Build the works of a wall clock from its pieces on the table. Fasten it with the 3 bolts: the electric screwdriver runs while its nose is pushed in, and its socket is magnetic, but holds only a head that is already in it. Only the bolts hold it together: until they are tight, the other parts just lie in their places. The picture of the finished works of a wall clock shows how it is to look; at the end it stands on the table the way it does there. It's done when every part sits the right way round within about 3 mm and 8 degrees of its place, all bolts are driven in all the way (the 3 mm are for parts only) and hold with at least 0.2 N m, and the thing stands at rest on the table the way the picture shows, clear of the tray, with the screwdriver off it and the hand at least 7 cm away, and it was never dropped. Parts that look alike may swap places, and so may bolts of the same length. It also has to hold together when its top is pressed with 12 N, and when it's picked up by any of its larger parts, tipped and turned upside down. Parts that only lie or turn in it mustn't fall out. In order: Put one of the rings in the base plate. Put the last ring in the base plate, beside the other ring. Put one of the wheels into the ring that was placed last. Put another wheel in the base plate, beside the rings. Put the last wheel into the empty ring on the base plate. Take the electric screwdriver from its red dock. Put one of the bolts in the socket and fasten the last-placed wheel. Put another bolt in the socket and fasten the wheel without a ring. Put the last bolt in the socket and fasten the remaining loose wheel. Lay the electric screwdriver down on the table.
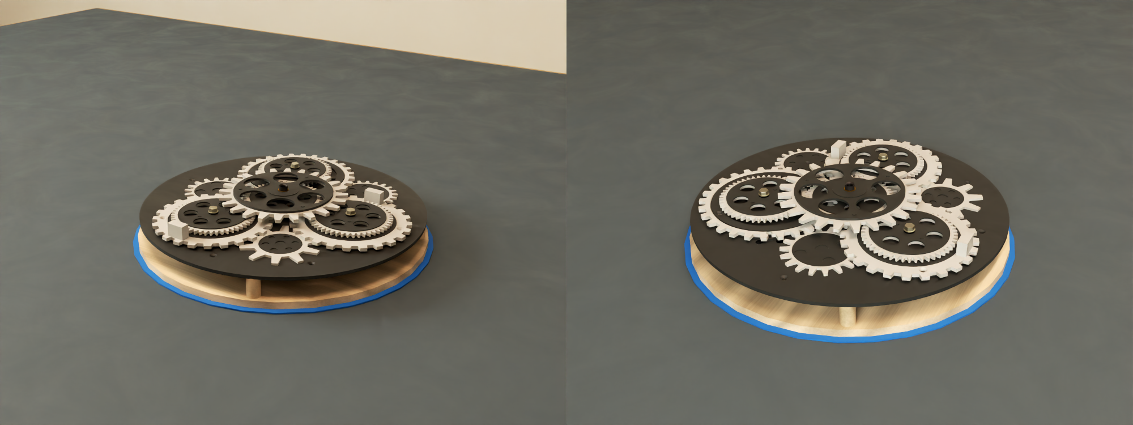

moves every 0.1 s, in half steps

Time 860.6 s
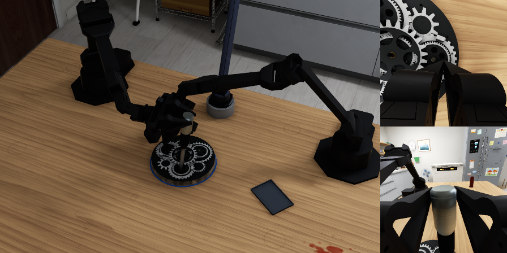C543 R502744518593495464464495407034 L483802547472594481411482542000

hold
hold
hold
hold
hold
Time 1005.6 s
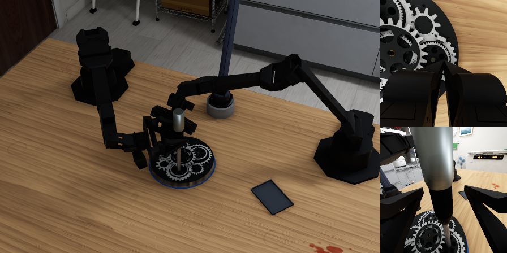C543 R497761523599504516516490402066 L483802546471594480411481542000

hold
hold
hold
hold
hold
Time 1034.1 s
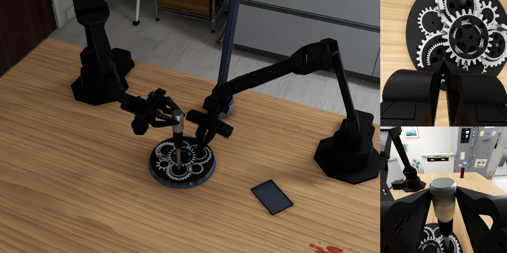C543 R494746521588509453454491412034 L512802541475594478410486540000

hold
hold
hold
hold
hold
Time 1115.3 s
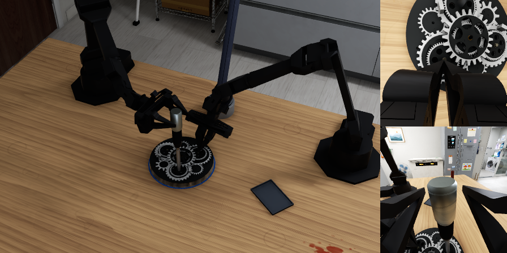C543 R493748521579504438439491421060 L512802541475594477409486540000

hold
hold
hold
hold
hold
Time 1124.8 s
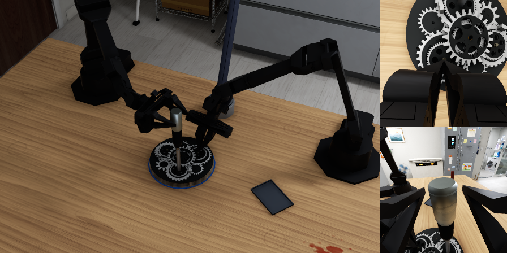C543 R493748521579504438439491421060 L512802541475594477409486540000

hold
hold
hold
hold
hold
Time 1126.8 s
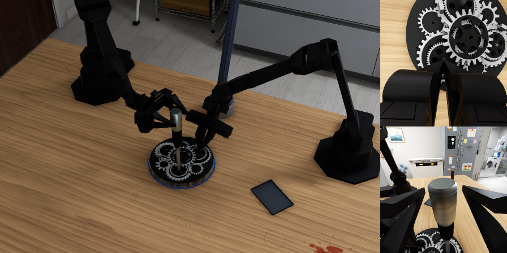C543 R493748521579504438439491421060 L512802541475594477409486540000

R498464504
hold
hold
hold
hold
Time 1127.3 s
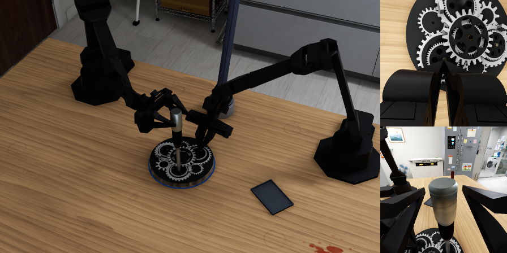C543 R493748521579504438439491421060 L512802541475594477409486540000

hold
hold
hold
hold
hold
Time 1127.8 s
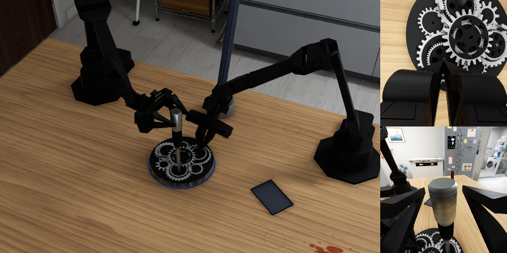C543 R493748521579504438439491421060 L512802541475594477409486540000

hold
hold
hold
hold
hold
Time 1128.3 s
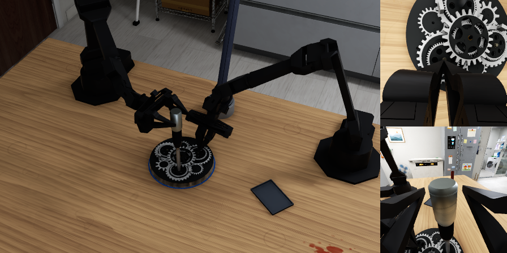C543 R493748521579504438439491421060 L512802541475594477409486540000

hold
hold
hold
hold
hold
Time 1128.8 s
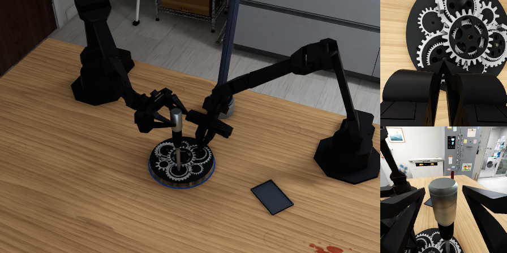C543 R493748521579504438439491421060 L512802541475594477409486540000

hold
hold
hold
hold
hold
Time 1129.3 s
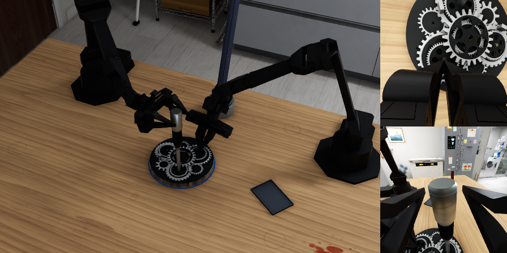C543 R493747521579504438439491421060 L512802541475594477409486540000

hold
hold
hold
hold
hold
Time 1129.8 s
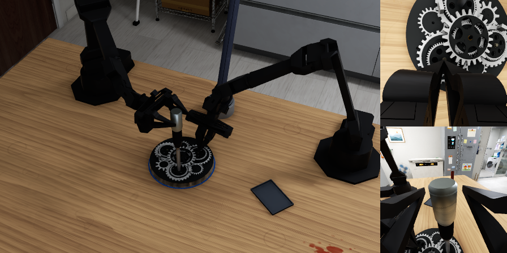C543 R493747521579504438439491421060 L512802541475594477409486540000

hold
hold
hold
hold
hold
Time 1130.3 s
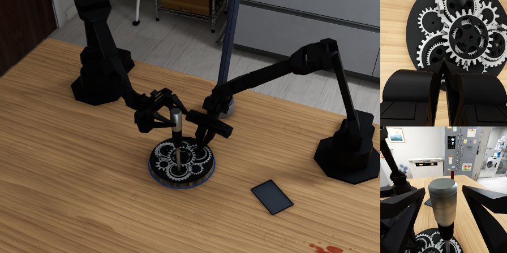C543 R493747521579504438439491421060 L512802541475594477409486540000

hold
hold
hold
hold
hold
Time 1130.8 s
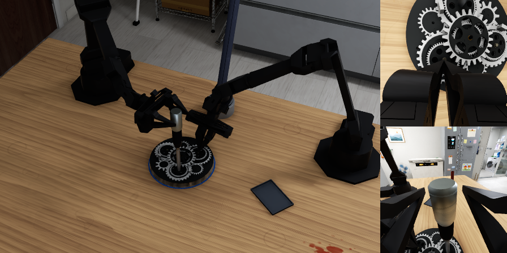C543 R493747521579504438439491421060 L512802541475594477409486540000

hold
hold
hold
hold
hold
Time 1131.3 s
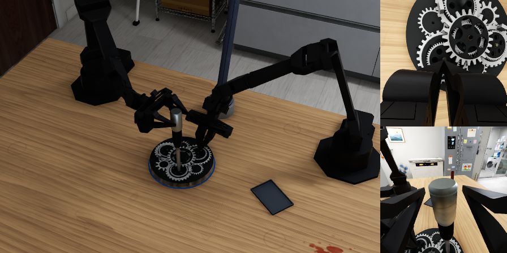C543 R493747521579504438439491421060 L512802541475594477409486540000

hold
hold
hold
hold
hold
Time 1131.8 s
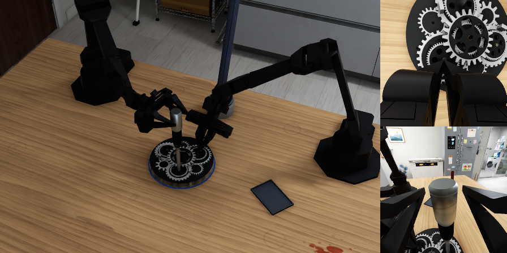C543 R493747521579504438439491421060 L512802541475594477409486540000

hold
hold
hold
hold
hold
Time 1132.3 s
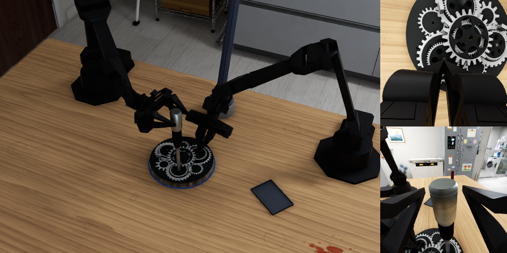C543 R493747521579504438439491421060 L512802541475594477409486540000

hold
hold
hold
hold
hold
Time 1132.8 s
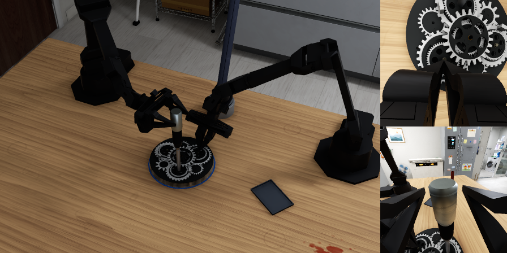C543 R493747521579504438439491421060 L512802541475594477409486540000

hold
hold
hold
hold
hold
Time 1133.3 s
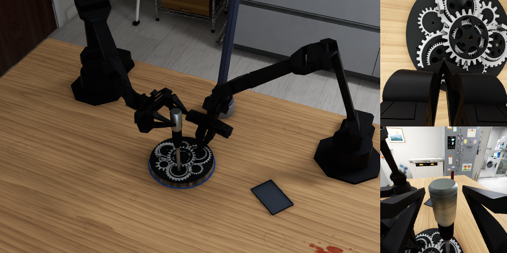C543 R493747521579504438439491421060 L512802541475594477409486540000

hold
hold
hold
hold
hold
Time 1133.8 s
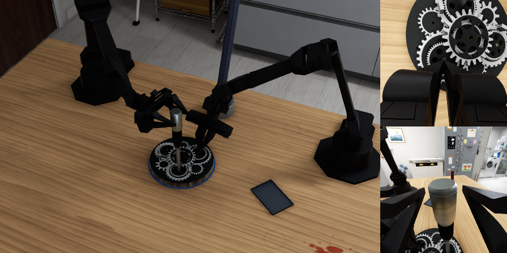C543 R493747521579504438439491421060 L512802541475594477409486540000

hold
hold
hold
hold
hold
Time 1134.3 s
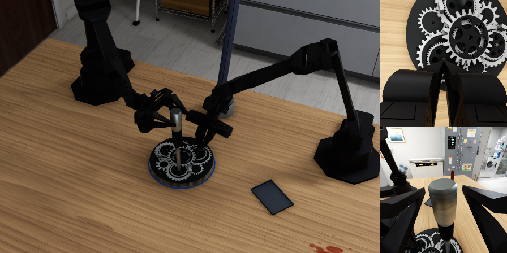C543 R493747521579504438439491421060 L512802541475594477409486540000

hold
hold
hold
hold
hold
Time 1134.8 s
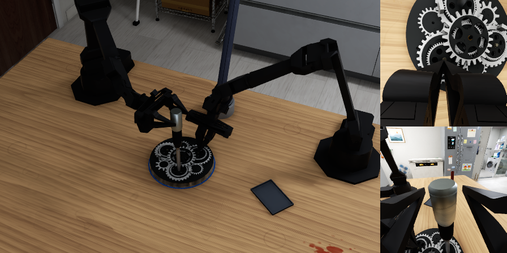C543 R493747521579504438439491421060 L512802541475594477409486540000

hold
hold
hold
hold
hold
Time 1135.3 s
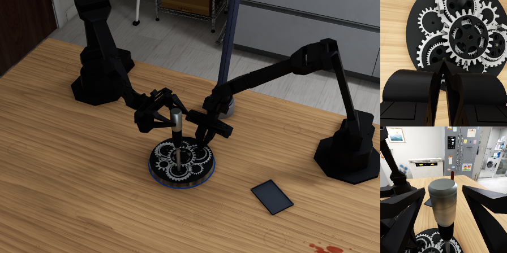C543 R493747521579504438439491421060 L512802541475594477409486540000

hold
hold
hold
R500472503492500496460
R502490499
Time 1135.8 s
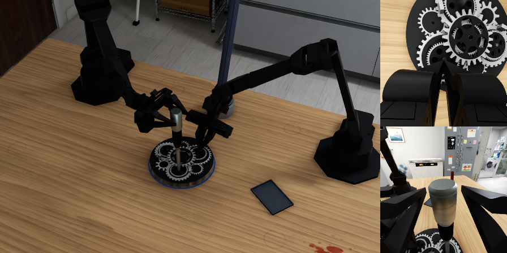C543 R493747521579503438439490422052 L512802541475594477409486540000

R503502498
R503510498
R503510498
R502506499
hold
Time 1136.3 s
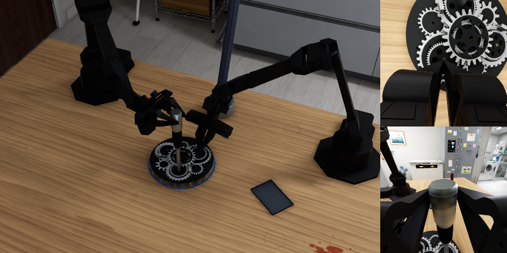C543 R493747521579500438439489422035 L512802541475594477409486540000

hold
hold
hold
hold
hold
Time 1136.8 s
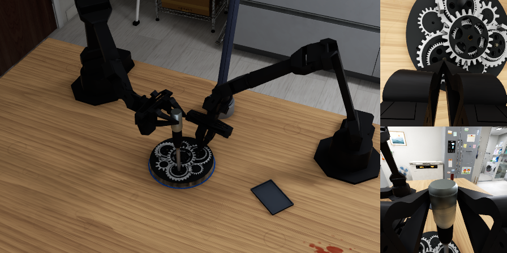C543 R494747521579500438439489422035 L512802541475594477409486540000

hold
hold
hold
hold
hold
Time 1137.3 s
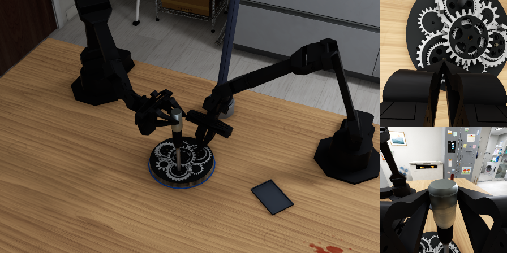C543 R494747521579500438439489422035 L512802541475594477409486540000

hold
hold
hold
hold
hold
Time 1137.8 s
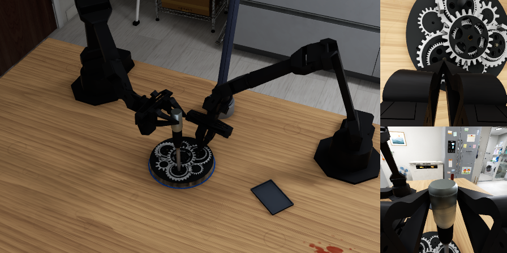C543 R494747521579500438439489422035 L512802541475594477409486540000

L532564505
hold
hold
hold
L533566507
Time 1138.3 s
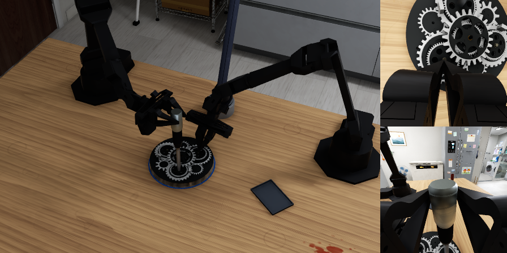C543 R494747521579500438439489422035 L512802541475594477409486540000

hold
hold
L535566505
hold
hold
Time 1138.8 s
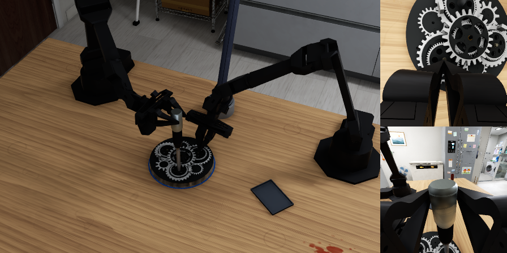C543 R494747521579500438439489422035 L512802541475594477409486540000

hold
hold
hold
hold
R497506500501500502500
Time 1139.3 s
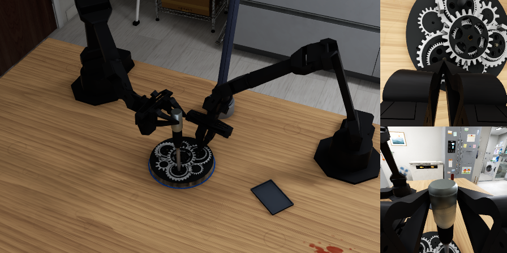C543 R494747521579500438439490422035 L512802541475594477409486540000

R495508497
R492508496
R485508494502500499500
R479508493
R475510492503500498500
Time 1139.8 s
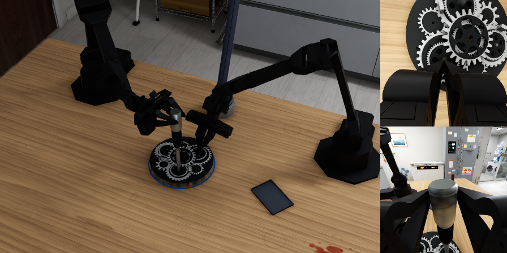C543 R493747521579499439439491421035 L512802541475594477409486540000

R473512491503502498500
R468512489503502498500
R467512488
R466512486503504498500
R462514484
